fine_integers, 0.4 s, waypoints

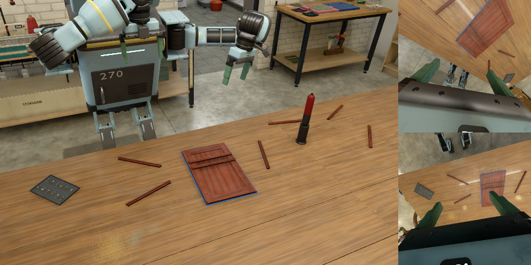R 364 33 1188, 0 0 -100, 0 100 0, 110. L 427 358 1079, -2 -22 -98, 45 -87 19, 110. Base. Camera 1405 -197 1604, -76 32 -57, 38 92 1
36422,3326,118826,-59,31413,-11,11000,42709,35838,107919,28489,6801,-1073,11000,0,0,0

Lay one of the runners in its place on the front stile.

36355,3331,119123,-61,31369,1,11000,46621,33766,108669,30432,7717,-15,11000,0,0,0
